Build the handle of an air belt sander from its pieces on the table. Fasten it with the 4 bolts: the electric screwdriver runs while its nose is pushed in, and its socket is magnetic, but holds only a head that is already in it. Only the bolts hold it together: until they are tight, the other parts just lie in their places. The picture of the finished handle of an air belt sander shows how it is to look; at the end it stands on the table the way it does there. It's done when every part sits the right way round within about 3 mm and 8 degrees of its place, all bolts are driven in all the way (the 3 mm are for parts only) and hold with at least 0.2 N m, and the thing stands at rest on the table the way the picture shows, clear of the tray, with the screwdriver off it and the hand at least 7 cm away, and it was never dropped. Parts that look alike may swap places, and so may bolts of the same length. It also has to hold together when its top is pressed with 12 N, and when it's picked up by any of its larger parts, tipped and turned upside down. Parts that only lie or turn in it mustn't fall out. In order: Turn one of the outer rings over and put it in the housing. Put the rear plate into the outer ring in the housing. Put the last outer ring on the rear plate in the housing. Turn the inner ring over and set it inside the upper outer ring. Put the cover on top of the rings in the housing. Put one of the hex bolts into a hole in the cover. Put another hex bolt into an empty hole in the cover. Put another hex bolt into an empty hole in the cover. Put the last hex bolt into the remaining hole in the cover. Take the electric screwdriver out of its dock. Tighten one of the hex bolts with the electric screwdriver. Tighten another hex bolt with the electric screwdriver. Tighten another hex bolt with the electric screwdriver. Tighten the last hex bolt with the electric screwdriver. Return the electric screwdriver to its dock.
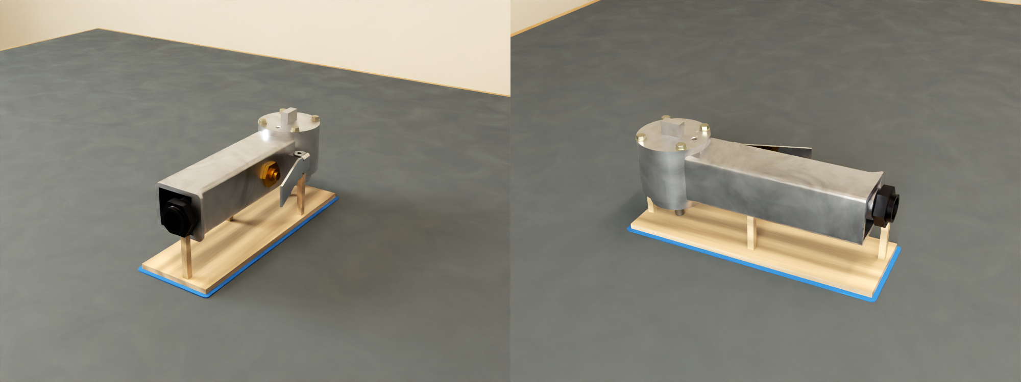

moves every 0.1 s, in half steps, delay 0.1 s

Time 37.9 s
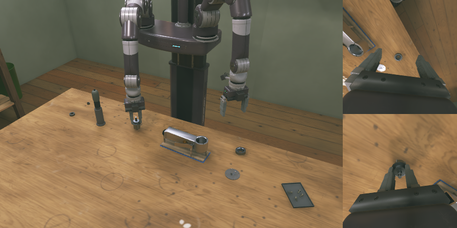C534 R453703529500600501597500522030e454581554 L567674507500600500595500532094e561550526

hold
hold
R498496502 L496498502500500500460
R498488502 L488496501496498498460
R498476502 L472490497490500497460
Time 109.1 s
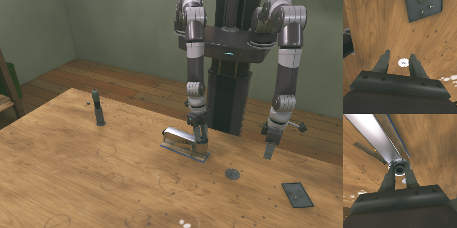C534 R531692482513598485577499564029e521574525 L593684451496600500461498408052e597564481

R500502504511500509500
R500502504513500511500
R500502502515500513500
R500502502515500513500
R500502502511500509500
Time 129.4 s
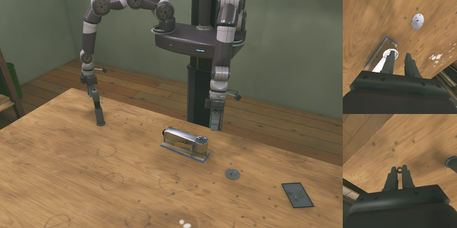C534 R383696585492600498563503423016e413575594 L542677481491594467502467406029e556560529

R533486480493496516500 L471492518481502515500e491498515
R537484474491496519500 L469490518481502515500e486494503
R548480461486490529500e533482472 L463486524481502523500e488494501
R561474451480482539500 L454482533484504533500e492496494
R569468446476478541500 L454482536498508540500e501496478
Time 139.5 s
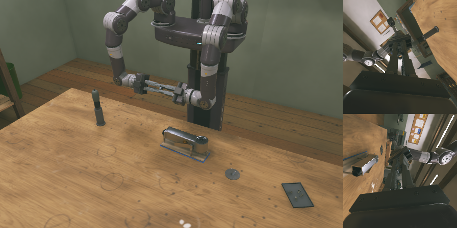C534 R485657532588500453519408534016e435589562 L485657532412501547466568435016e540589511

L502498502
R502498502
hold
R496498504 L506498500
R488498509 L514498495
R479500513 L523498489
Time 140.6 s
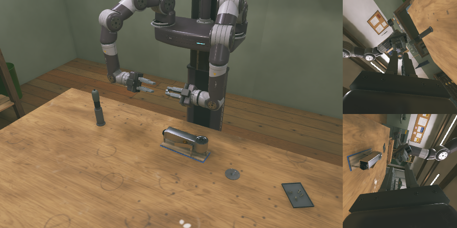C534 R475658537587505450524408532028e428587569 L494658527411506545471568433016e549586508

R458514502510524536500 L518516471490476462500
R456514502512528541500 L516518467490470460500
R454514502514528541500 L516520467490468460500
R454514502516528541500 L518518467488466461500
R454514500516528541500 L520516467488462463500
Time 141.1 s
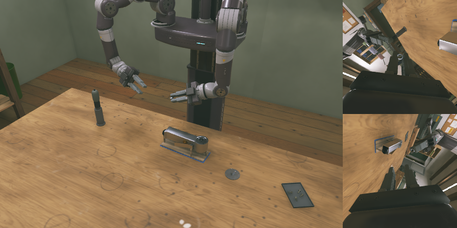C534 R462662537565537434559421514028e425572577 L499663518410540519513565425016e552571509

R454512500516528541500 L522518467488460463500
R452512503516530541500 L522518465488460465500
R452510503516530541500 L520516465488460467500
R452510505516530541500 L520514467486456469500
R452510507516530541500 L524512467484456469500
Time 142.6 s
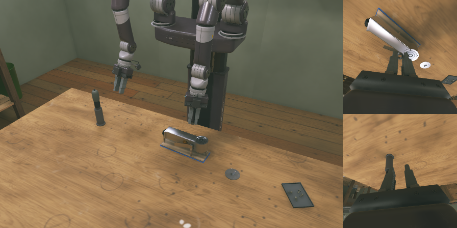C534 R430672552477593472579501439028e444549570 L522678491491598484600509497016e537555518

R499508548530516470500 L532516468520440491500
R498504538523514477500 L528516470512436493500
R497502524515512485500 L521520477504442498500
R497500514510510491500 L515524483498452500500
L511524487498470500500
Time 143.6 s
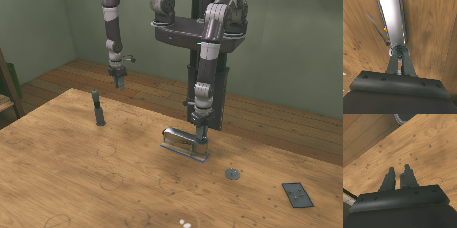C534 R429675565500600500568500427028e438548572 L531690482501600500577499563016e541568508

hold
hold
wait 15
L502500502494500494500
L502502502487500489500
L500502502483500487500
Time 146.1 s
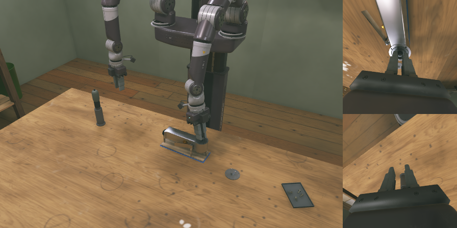C534 R429675565500600500568500427028e437548572 L531691482517597480577499563016e537572518

L500504502
L502504502
L500502502
hold
L500498504502500502500
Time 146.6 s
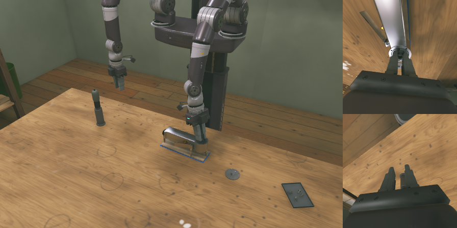C534 R429675565500600500568500427028e437548572 L531692482518596479577500563016e536574520

L500500504
L498502506506500506500
L498502506513500509500
L500502504517500513500
L500502504517500515500
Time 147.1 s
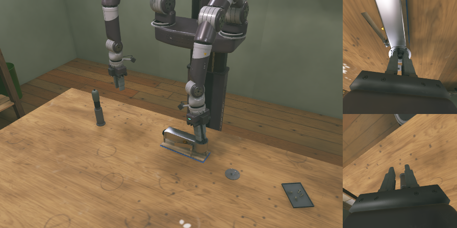C534 R429674565500600500568500427028e437548572 L531692482513598486577499563016e537573517

L502502504515500513500
L502502502515500511500
L502502502513500511500
L502500500509500510500
L502500500506500506500e507502484
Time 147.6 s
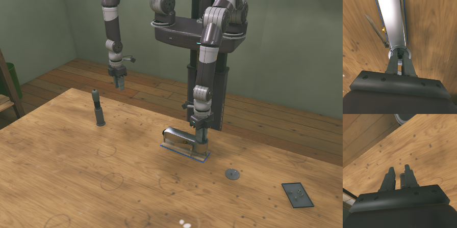C534 R429675565500600500568500427028e437548572 L531693482501600499577499563016e540571507

L502500500504500504500
hold
hold
hold
hold
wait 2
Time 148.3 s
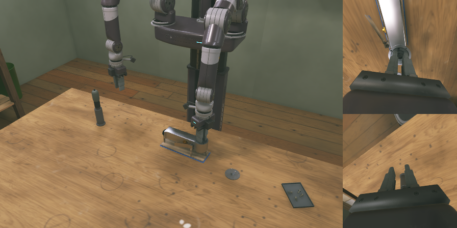C534 R429675565500600500568500427028e437548572 L531693482499600502577499563016e541571505

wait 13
L500498502500500500515
L500498502500500500508
L502498502
hold
L502496500
L500490500
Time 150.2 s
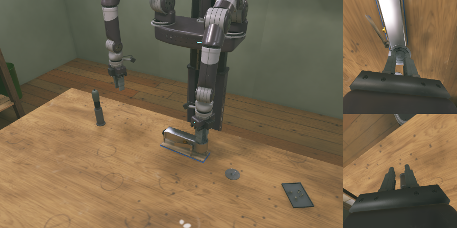C534 R429675565500600500568500427028e437548572 L531693482499600502577499563024e541571505

L500484502
L502476502
L502470502
L502468502
L502474502
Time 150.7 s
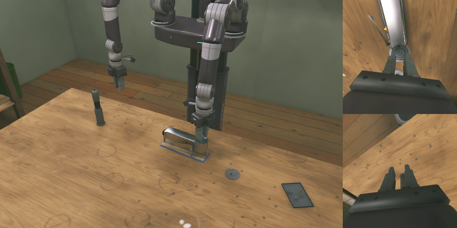C534 R429675565500600500568500427028e437548572 L531688481499600502577500563024e542566506

L500482500
L500488500
hold
hold
hold
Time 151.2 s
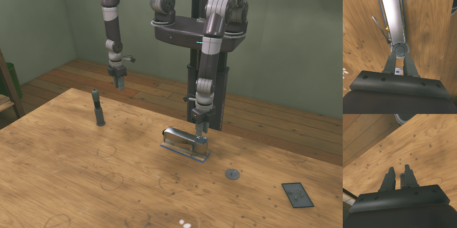C534 R429675565500600500568500427028e437548572 L531684481499600502577499563024e542563506

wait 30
B500504500
B500513500
B500526500
B500539500
B500549500
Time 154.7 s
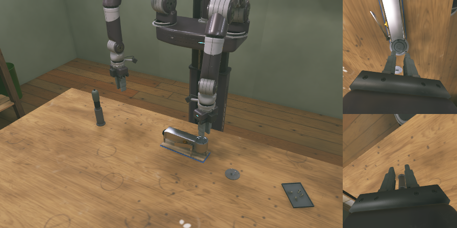C534 R433675562501600500568500427028e443548569 L535684479500600502577499563024e547563503

B500556500
B500560499
B500560499
L498498504 B500558500
B500553500
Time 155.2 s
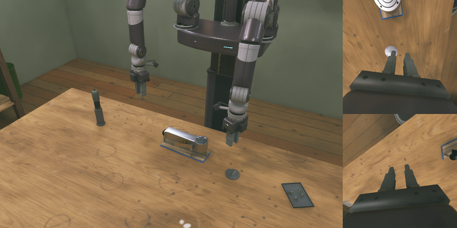C534 R462674547500600500568500427028e470548555 L563684464499600502577499563024e574563489

B500545500
B500536500
B500523500
B500510500
hold
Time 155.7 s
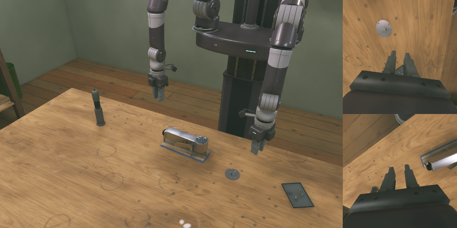C534 R482674536499600500568501427028e489548544 L584684453499600502577500563024e594563478

hold
hold
hold
hold
hold
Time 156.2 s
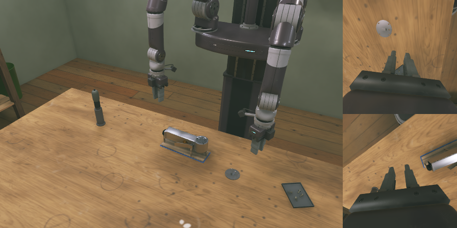C534 R482675537500600500568500427028e490548544 L583684454499600502577499563024e595563478

hold
hold
hold
hold
L502498502500500500496
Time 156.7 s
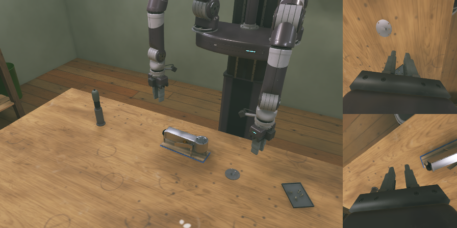C534 R482675537500600500568500427028e490548544 L583684454499600502577499563024e595563478

L498500500500506500500
L494504500500516500500
L486510501500532500500
L476516497498548502500
L466522496498564502500
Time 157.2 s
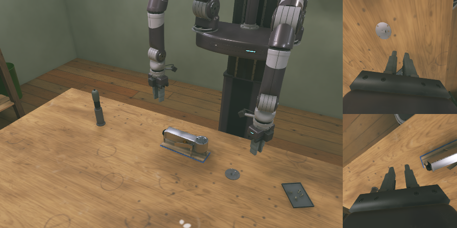C534 R482675537500600500568500427028e490548544 L582686453500600502585499552020e593564478

L462528498498576500500
L458530498498582502500
L458530498498582502500
L460528498498580502500
L464528496498578502500
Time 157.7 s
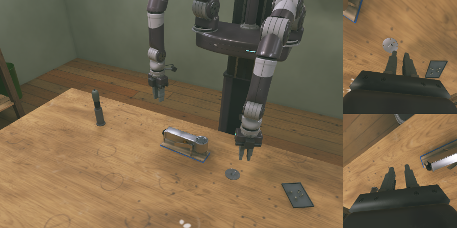C534 R482675537500600500568500427028e490548544 L570694452500600501599500483020e586574480

L470532498498568500500
L476536499498554500500
L484534501498536502500
L492532498498520502500
L498526500
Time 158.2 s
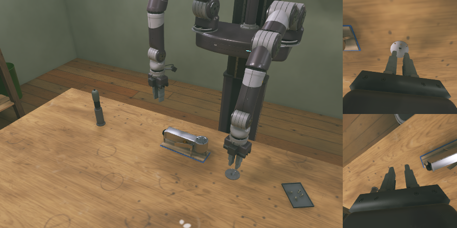C534 R482675537500600500568500427028e490548544 L562703451500600500573500432020e581586481

L500516500
L502506502
L502500502
hold
hold
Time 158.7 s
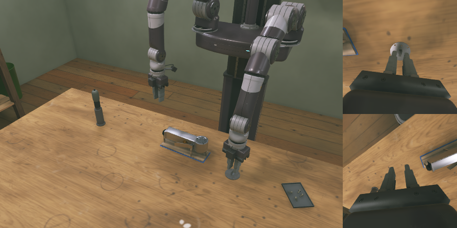C534 R482675537500600500568500427028e490548544 L562708451500600500571500430020e581591482

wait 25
L502500500
L502504500
L502508500
L502516502
L502520502500502500500
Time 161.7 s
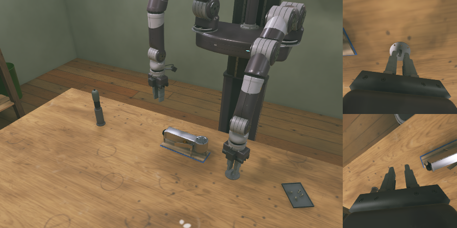C534 R482675537500600500568500427028e490548544 L562709451500600500571500430020e582592482

L502518500
L502514500
L502508502
L502502502
hold
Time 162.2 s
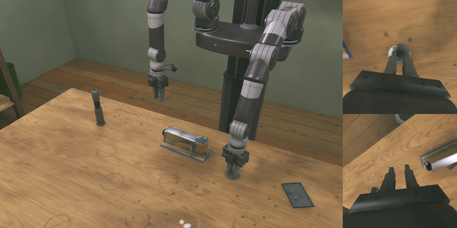C534 R482675537500600500568500427028e490548544 L562713451500600500570500429020e582597482

L502500500498500500480
hold
L502498502
hold
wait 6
L502496502
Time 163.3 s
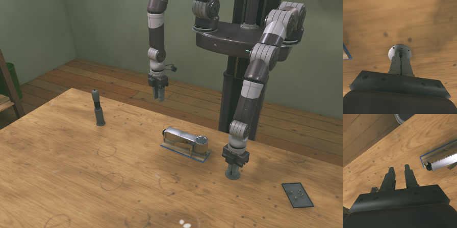C534 R482675537500600500568500427028e490548544 L562714451500600499570499429007e582597483

L502490502
L502482502
L500470500
L500460502502496500500
L496452508502488500500
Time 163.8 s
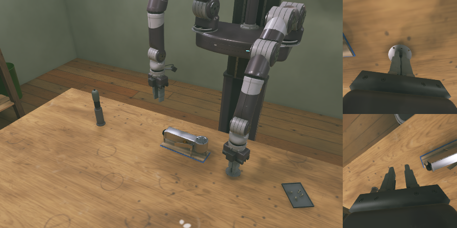C534 R482675537500600500568500427028e490548544 L562710451500600499570499429007e582593482

L491450515500476500500
L479452523500460500500
L470456534502444500500
L464460540502430500500
L460464544502420500500
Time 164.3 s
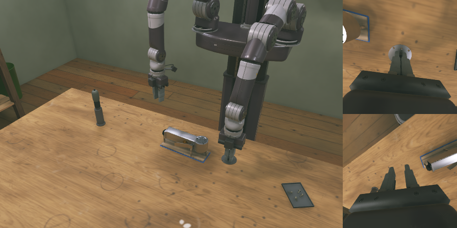C534 R482675537500600500568500427028e490548544 L556696457500600499592500460007e578579484

L458464546502416500500
L460464546500416500500
L460464546500416500500
L460464544502418500500
L460466544502418500500
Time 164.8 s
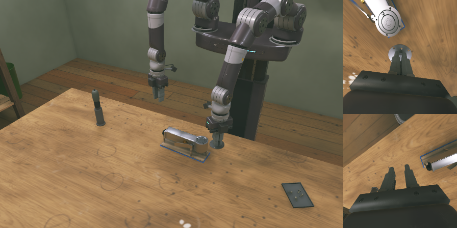C534 R482675537500600500568500427028e490548544 L545687469501600500592500538007e570569493

L462472540500422500500
L470484534500438500500
L477496525500452500500
L487508515500470500500
L496516508500486502500
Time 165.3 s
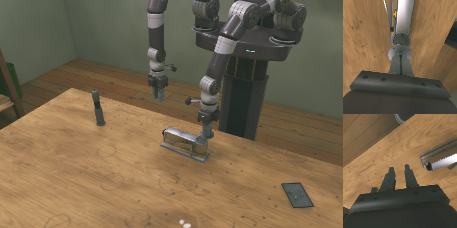C534 R482675537500600500568500427028e490548544 L536682478501600500556499583007e564565500

L500514504
L502508502
L502504502500500500500
hold
hold
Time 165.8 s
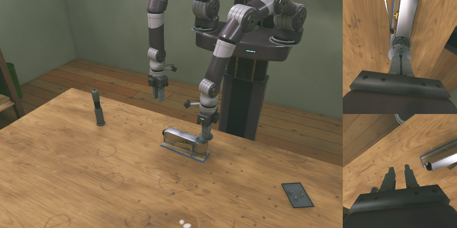C534 R482675537500600500568500427028e490548544 L535686479501600500551499586007e563568500

hold
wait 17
L500500502498500498500
L496504504496500494500
L490510509493500490500
L487514511491498490500
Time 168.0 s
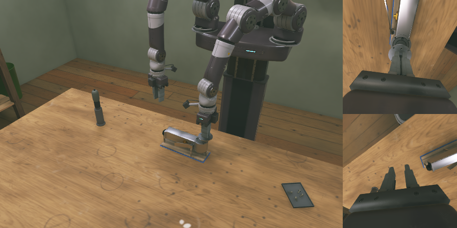C534 R482675537500600500568500427028e490548544 L535686480503600499551499586007e562569501

L487512511491498490500
L488510509491500490500
L492508506494500492500
L494506504496500496500
L500504502498500498500
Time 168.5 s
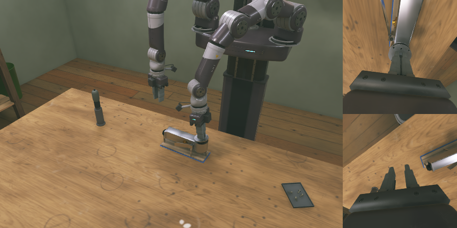C534 R482675537500600500568500427028e490548544 L531690482513599492550501586007e557575506

L502504500
hold
L502500500
L504500500
hold
